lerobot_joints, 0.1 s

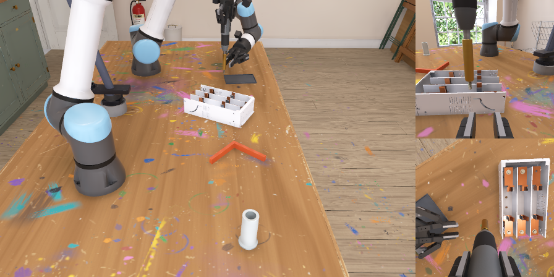R joints 43 22 69 92 89 73, 449 126 1068, -1 1 -100, -50 -87 0, 32. L joints -15 27 106 62 47 14, 473 224 885, -49 -84 -24, -87 50 0, 20. Camera 396 -1185 1437, -1 83 -56, 100 1 0
{"right_j1.pos": 42.7, "right_j2.pos": 22.3, "right_j3.pos": 69.0, "right_j4.pos": 92.0, "right_j5.pos": 89.1, "right_j6.pos": 72.6, "right_grip.pos": 37, "left_j1.pos": -15.2, "left_j2.pos": 26.8, "left_j3.pos": 105.8, "left_j4.pos": 61.8, "left_j5.pos": 46.9, "left_j6.pos": 13.7, "left_grip.pos": 23}

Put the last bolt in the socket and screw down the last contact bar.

{"right_j1.pos": 39.4, "right_j2.pos": 17.9, "right_j3.pos": 75.2, "right_j4.pos": 93.7, "right_j5.pos": 89.2, "right_j6.pos": 69.3, "right_grip.pos": 26, "left_j1.pos": -18.7, "left_j2.pos": 26.7, "left_j3.pos": 102.2, "left_j4.pos": 56.6, "left_j5.pos": 50.1, "left_j6.pos": 11.6, "left_grip.pos": 23}
